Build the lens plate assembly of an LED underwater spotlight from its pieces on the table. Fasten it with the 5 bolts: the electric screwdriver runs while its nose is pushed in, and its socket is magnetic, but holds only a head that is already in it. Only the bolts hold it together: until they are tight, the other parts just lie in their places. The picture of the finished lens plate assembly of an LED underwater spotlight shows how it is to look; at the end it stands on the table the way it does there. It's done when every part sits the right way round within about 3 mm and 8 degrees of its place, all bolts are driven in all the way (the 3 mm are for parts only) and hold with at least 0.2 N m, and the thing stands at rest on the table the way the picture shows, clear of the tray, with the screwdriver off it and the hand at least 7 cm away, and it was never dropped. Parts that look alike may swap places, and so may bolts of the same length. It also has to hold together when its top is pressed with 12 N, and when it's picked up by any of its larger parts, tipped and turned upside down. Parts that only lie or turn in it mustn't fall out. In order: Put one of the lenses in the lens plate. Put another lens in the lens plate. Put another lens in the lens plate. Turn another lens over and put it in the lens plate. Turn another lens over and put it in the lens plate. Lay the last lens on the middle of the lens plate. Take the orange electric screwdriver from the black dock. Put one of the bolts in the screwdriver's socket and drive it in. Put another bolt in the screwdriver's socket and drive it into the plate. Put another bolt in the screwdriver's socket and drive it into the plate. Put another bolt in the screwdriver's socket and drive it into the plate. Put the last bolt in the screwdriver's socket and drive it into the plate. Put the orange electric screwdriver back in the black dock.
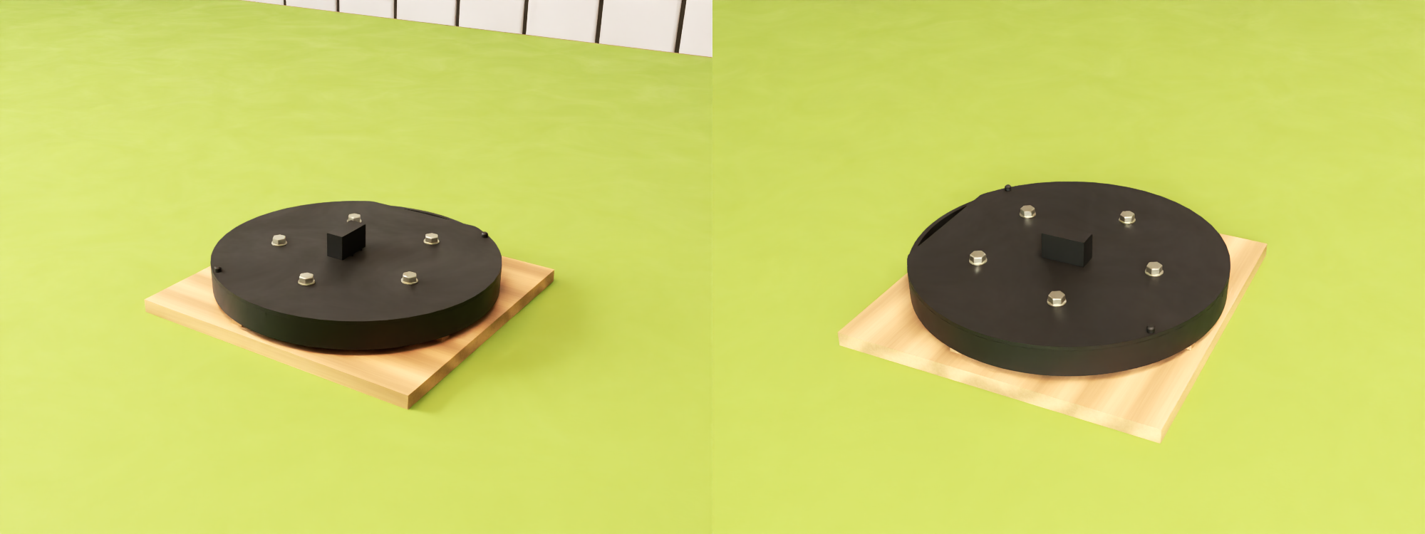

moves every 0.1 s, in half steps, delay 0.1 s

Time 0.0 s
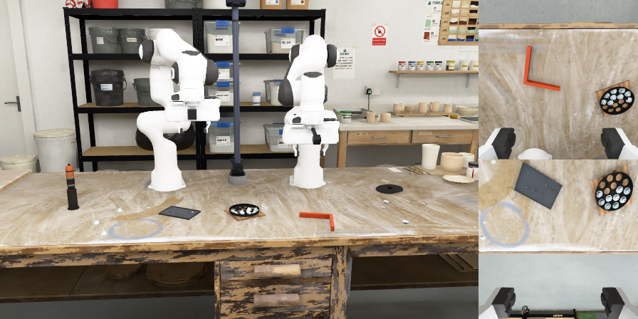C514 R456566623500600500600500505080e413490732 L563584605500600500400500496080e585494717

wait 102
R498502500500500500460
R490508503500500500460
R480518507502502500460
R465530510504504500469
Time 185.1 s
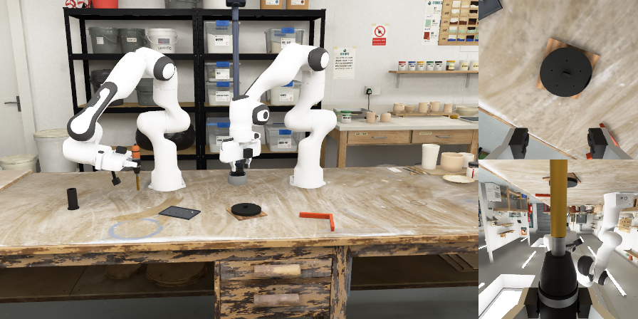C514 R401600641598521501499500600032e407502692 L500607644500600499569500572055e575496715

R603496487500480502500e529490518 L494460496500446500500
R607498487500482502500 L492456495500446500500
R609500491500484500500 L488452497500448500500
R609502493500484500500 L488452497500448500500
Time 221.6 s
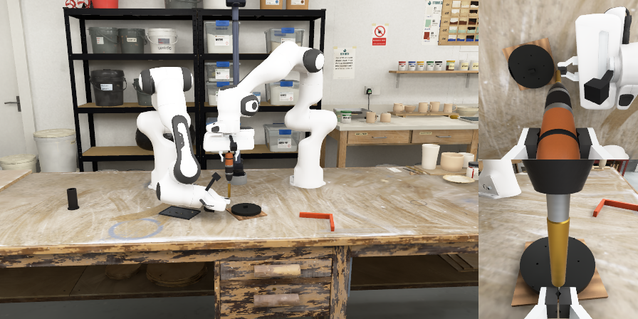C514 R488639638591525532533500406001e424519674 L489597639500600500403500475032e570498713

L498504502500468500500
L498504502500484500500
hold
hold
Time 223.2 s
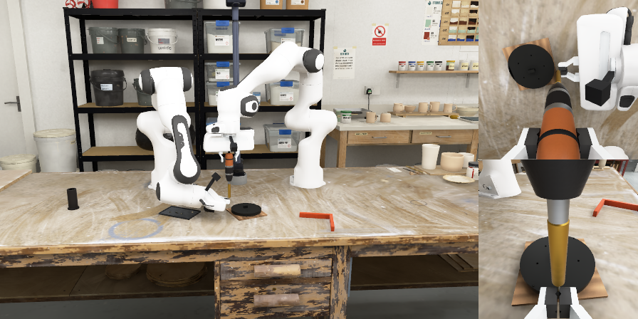C514 R488639638591525532533500406002e424519674 L489598639500600500401500486032e570498713

L502502502500578500500
L502504500502578502500
L500504500500578500500
L500504500500578500500
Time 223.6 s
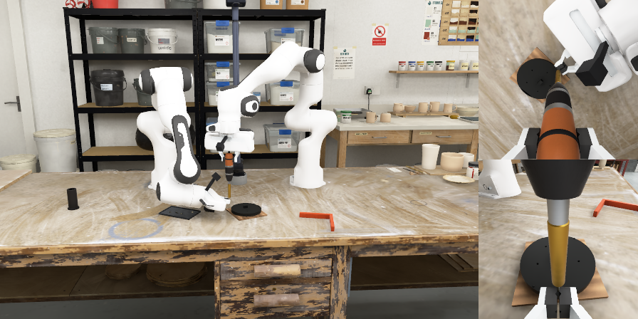C514 R488639638591525532533500406001e424519674 L489598639500600500409500542032e570498713

L500502500500574500500
L500504500502570502500
L500506500500558502500
L500506500500540502500
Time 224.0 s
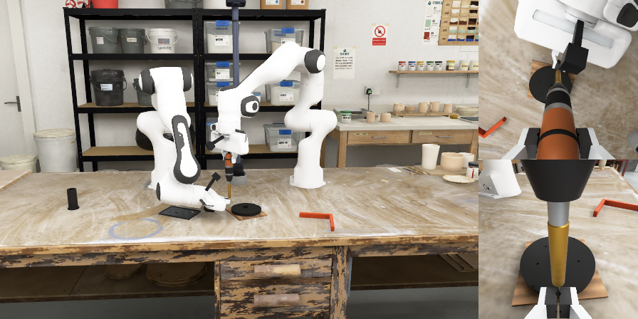C514 R488639638591525532533500406002e424519674 L489598639501600500443501582032e571498712

L500504500500524500500
hold
hold
L500504500
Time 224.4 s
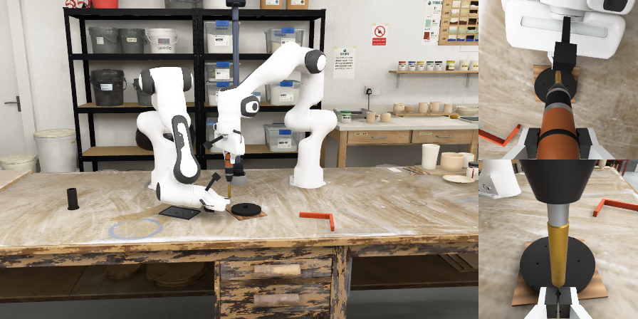C514 R488639638591525532533500406002e424519674 L489598639501600500455501589032e571498711

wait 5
L500504500500498502500
L498504500500486502500
L498504500500470502500
L496504502500450500500
L498502502500432502500
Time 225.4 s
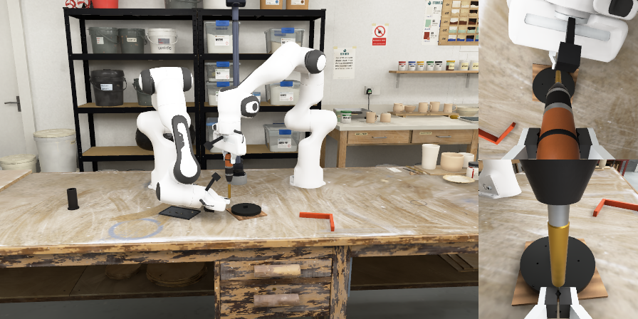C514 R488639638591525532533500406002e424519674 L489599639501600500446500584032e571498711

L498502502500424502500
L498502500500422502500
L496504500500424500500
L498504500500424502500
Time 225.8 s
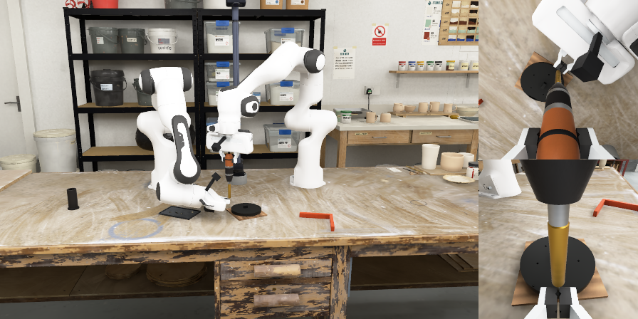C514 R488639638591525532533500406002e424519674 L489598639501600500411501546032e570498712

L498504500498422502500
L498502500498422502500
L498502500500428502500
L498502498500436502500
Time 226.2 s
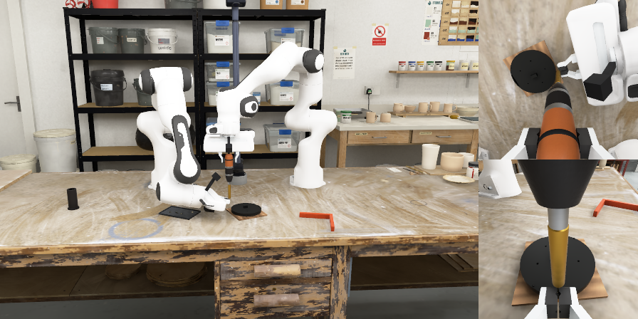C514 R488639638591525532533500406001e424519674 L489599639501600500400501492032e569498713

L496504500500452502500
L498504500498470502500
L498504500498486502500
hold
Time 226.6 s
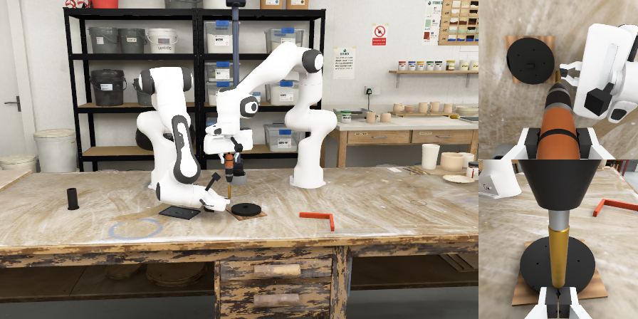C514 R488639638591525532533500406001e424519674 L489599639500600501410501457032e569498713

hold
L500502500500500502500
hold
hold
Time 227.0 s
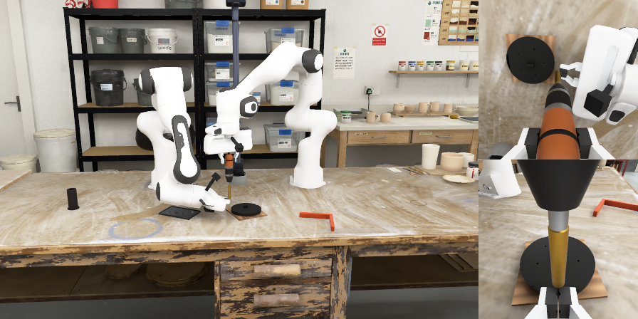C514 R488639638591525532533500406001e424519674 L489599639501600500410501455032e569498713

hold
hold
hold
hold
hold
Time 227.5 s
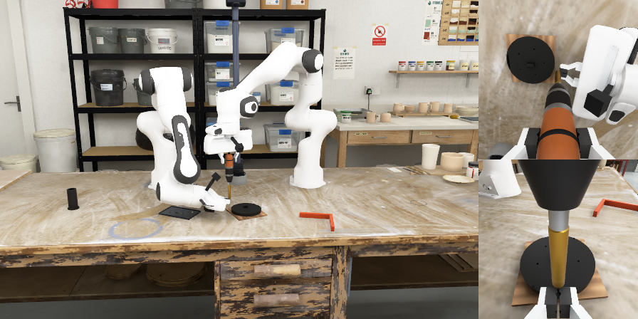C514 R488639638591525532533500406002e424519674 L489599639501600500411501455032e569498713

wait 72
L498502500
L498496500
L498490500
L498486500
L500482502
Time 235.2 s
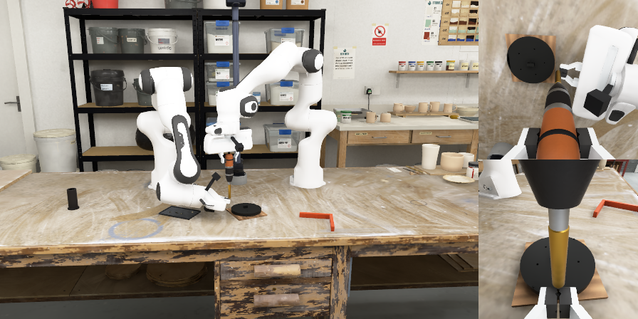C514 R489639638591525532533500406002e424519674 L489598639501600500411501455032e569498713

L508480505
L514480505
L516482505
L514488505
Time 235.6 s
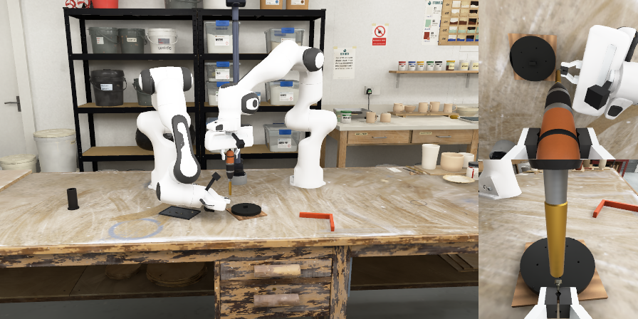C514 R488639638591525532533500406002e424519674 L491595640500600500411500455032e570497716

hold
L502496500
hold
hold
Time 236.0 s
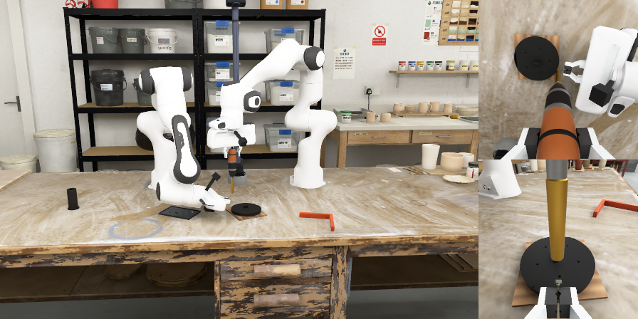C514 R488639638591525532533500406002e424519674 L492594640500600500411500455032e571496718

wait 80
R494498498 L508498501
R484494493 L516496501
R471492490498500506500 L534494504
R458490491495496514500 L552494509
